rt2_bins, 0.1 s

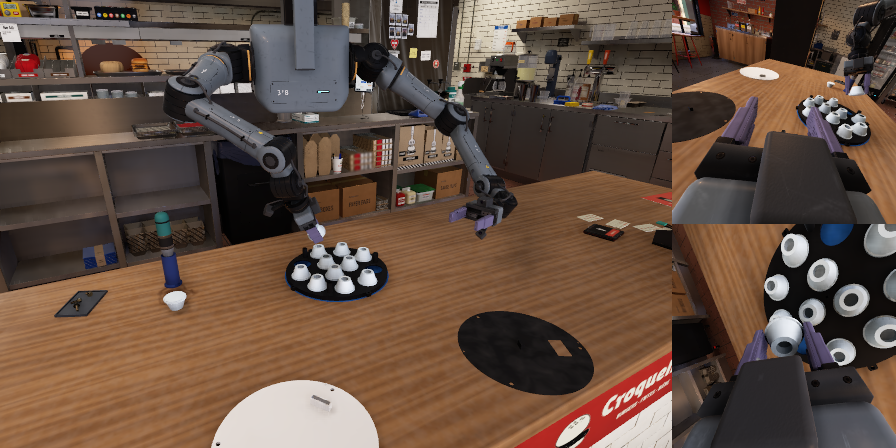R 410 -27 125, -38 41 -83, 91 4 -40, 54. L 529 383 168, 48 -88 0, -88 -48 0, 72. Base. Camera 1487 -199 597, -90 20 -38, 21 98 0

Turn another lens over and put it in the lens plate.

0 127 126 126 122 120 137 153 128 128 128 128 128 128 60 128 128 128
